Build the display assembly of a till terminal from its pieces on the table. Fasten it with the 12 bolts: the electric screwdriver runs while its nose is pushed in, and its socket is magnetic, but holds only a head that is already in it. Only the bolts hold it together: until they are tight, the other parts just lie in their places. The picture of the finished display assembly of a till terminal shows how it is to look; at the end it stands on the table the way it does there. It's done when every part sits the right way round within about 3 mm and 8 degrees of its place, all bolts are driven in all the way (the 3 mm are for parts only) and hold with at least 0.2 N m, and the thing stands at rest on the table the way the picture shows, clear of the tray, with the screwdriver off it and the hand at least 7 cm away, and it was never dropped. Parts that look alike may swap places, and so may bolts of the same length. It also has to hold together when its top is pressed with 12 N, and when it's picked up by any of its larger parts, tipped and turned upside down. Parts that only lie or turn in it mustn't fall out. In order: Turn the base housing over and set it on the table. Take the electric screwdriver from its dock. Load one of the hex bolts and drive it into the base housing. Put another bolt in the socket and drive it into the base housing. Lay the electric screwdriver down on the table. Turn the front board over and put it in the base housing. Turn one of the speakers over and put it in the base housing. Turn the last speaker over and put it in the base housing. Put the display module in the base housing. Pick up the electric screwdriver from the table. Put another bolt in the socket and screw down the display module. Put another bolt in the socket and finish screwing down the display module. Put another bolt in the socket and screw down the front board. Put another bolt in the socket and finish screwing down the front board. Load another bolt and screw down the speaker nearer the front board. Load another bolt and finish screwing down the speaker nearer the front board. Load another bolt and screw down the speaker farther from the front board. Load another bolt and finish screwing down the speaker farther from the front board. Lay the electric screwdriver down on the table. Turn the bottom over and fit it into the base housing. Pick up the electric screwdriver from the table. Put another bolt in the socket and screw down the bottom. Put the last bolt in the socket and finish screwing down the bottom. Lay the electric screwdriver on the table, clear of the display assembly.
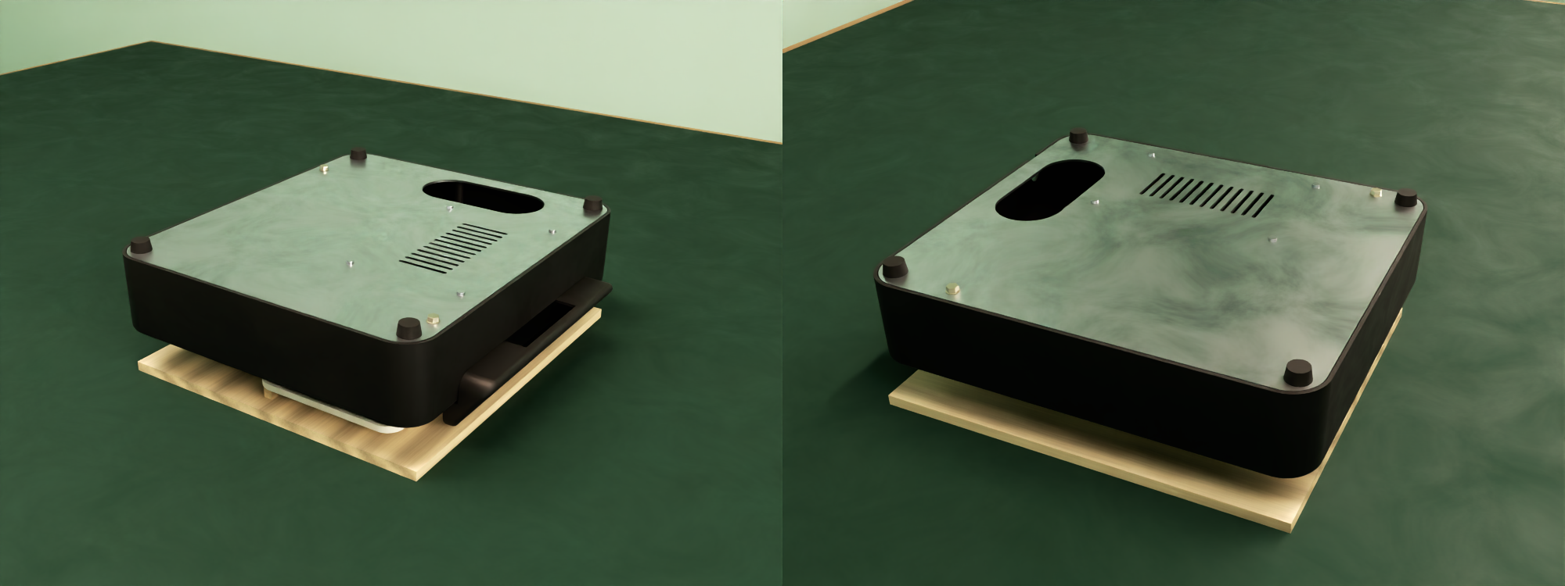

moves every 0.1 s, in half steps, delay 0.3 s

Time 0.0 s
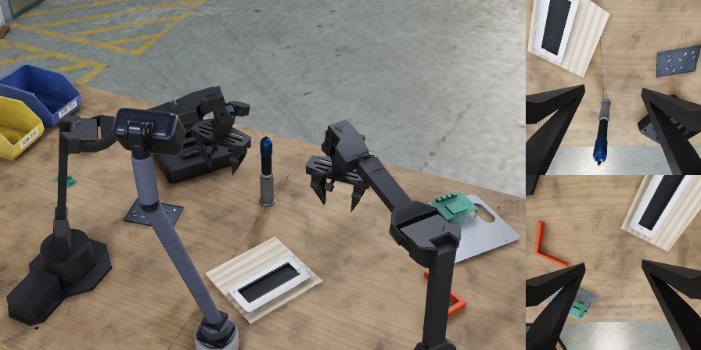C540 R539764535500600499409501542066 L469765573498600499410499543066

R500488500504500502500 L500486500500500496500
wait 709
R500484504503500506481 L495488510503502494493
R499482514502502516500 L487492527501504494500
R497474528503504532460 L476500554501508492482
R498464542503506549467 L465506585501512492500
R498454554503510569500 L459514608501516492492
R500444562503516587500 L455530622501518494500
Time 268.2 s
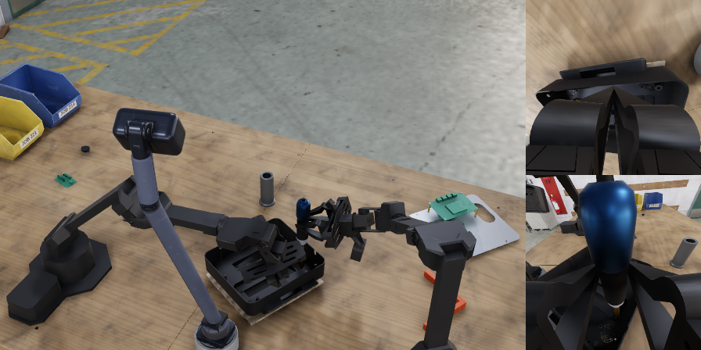C540 R518781543411530535537500593029 L501802511507598521410515460000

hold
hold
hold
hold
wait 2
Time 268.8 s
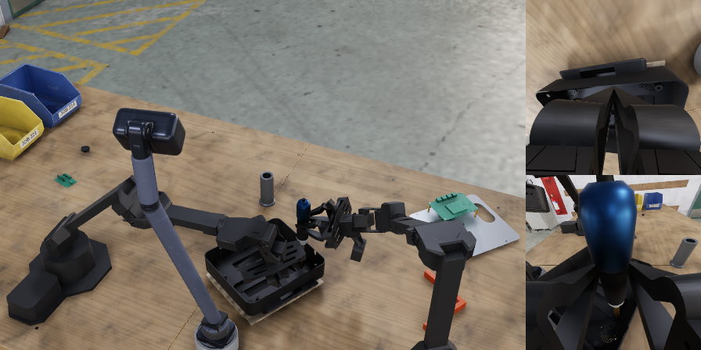C540 R518781543411529535537500593029 L501802511507598521410515460000

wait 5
R498486502
R498488502
R498490502
hold
R498492502
hold
R500492502
hold
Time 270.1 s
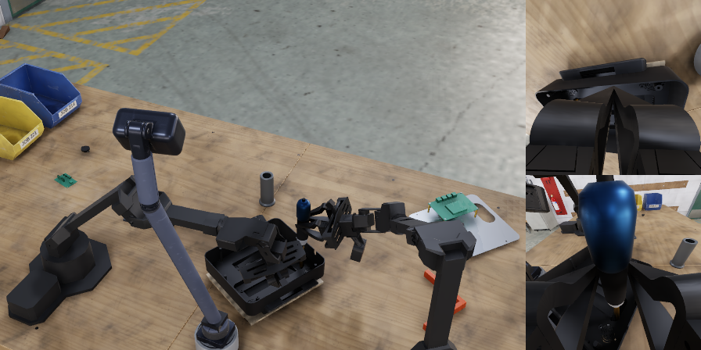C540 R518781543411529536537500593029 L501802511507598521410515460000

R498490502
hold
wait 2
R501488506
R505486513
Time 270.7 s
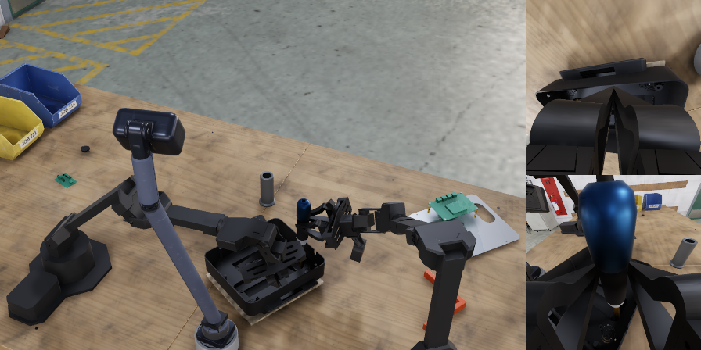C540 R518781543411529536537500593029 L501802511507598521410515460000

hold
hold
R499480506
R496476500
R494474499
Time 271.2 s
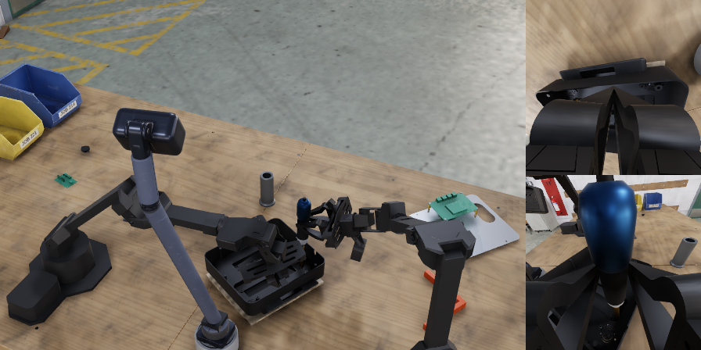C540 R518781544411529535537501593029 L501802511507598521410515460000

hold
R496476500
hold
hold
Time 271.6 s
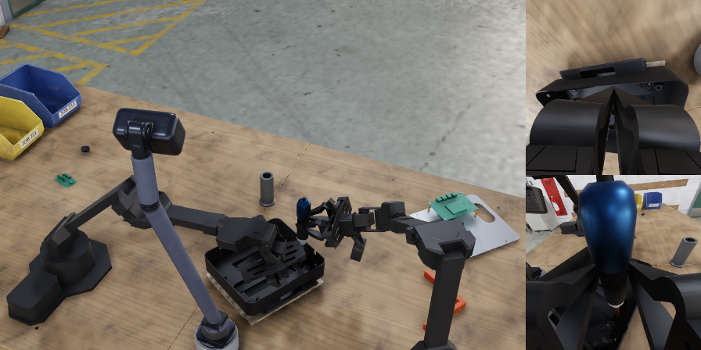C540 R518781544411529535537502593029 L501802511507598521410515460000

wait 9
R498476502
R497478506
R497480508
R495482508
hold
R497484508
hold
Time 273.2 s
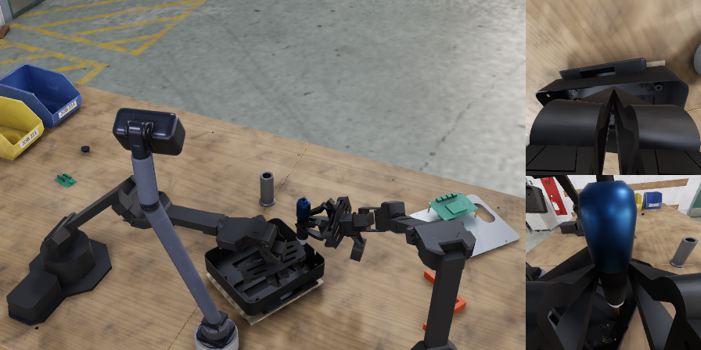C540 R518781544411530535537501593029 L501802511507598521410515460000

hold
hold
R497482506
R497480506
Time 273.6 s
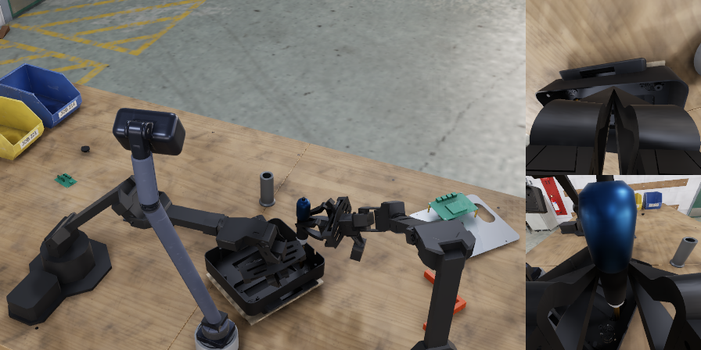C540 R518781544411530535537501593029 L501802511507598521410515460000

hold
R499482508
R503484510
R505486513
hold
R501484508
R496478502
R494476497
hold
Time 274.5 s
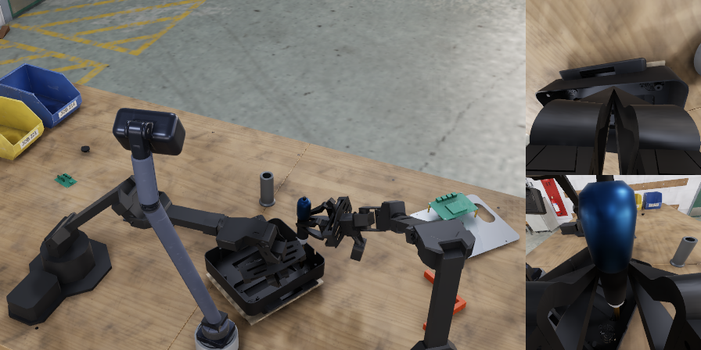C540 R518781544411529535537502593029 L501802511507598521410515460000

R494478497
R496478498
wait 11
R498480498
hold
R498482498
R498484496
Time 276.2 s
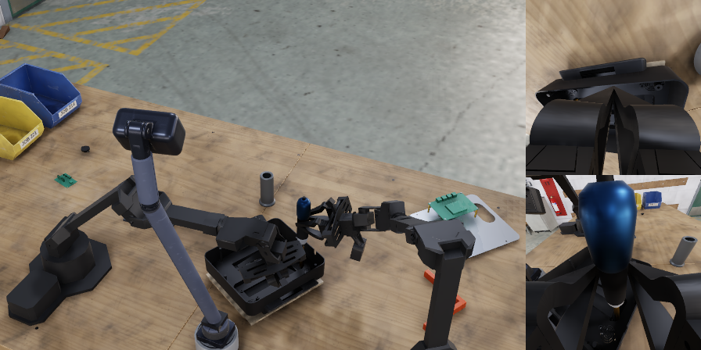C540 R518781544411530535538502593029 L501802511507598521410515460000

hold
R496482496
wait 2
R498484496
R498486498
R502488500
R502490500
R498484498
R494478495
R492480495
R492482497
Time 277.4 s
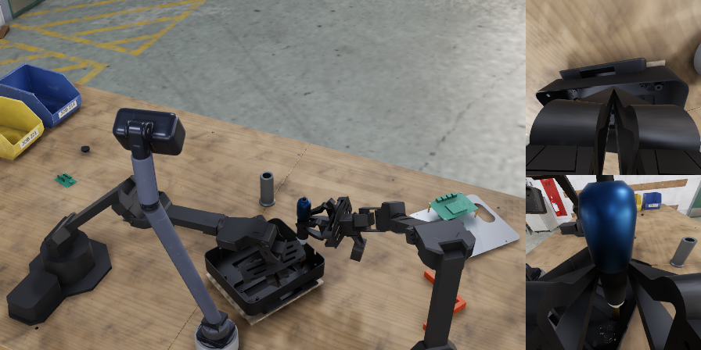C540 R518781544411529535538502593029 L501802511507598521410515460000

R498484504
R503488510
R503488512
hold
R501486508
R500484504
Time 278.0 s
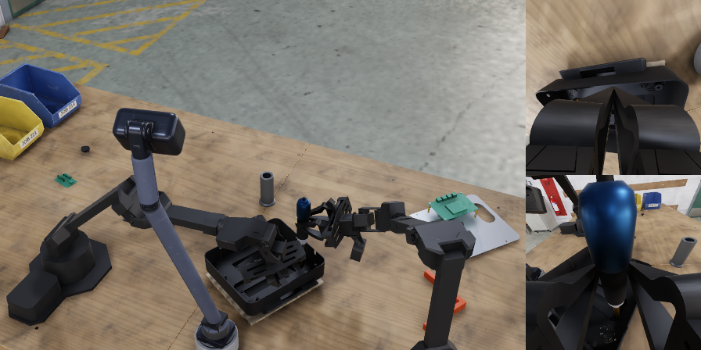C540 R518781544411529536538502593029 L501802511507598521410515460000

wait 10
R498482504
R496478504
R494476503
R494472503
hold
R496470502
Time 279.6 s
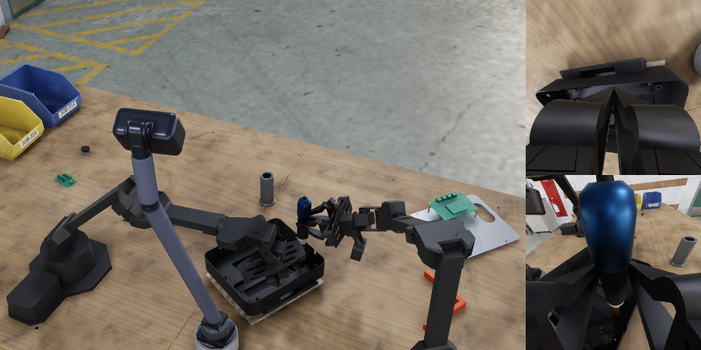C540 R518781545411529535538503593029 L501802511507598521410515460000

hold
R496470502
R496472502
R498474502
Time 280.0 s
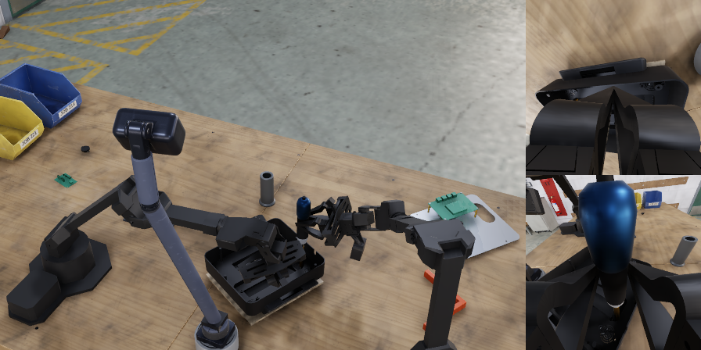C540 R518781545411530535538503593029 L501802511507598521410515460000

hold
hold
hold
R496474502
R496472502
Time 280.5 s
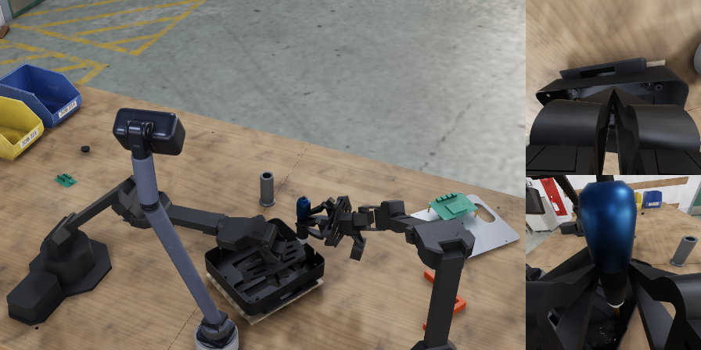C540 R518781545411530535538503593029 L501802511507598521410515460000

hold
R498474502
R501480506
R503484508
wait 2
R503482506
R502480504
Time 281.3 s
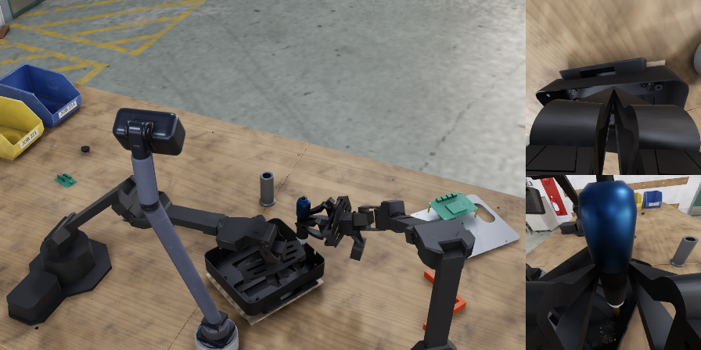C540 R518781544411530535537503593029 L501802511507598521410515460000

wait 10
R502478502
R502476500
R500474498
R498474496
hold
hold
hold
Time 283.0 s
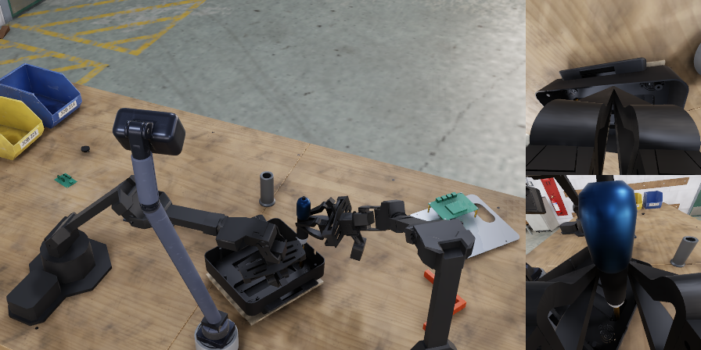C540 R518781544411530535537503593029 L501802511507598521410515460000

R500476498
R498476498
R494476495
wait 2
R498480502
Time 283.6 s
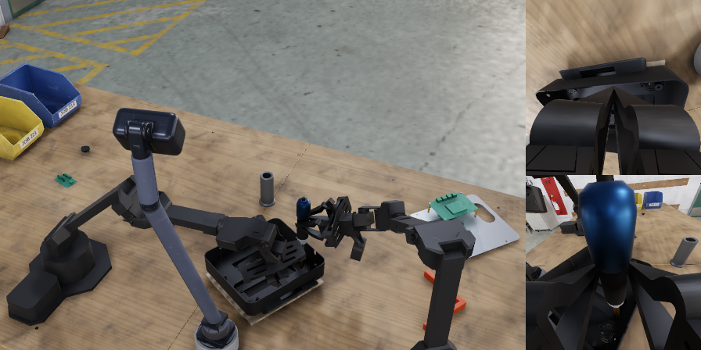C540 R518781544411530535537502593029 L501802511507598521410515460000

R503484508
R505486511
hold
R501482506
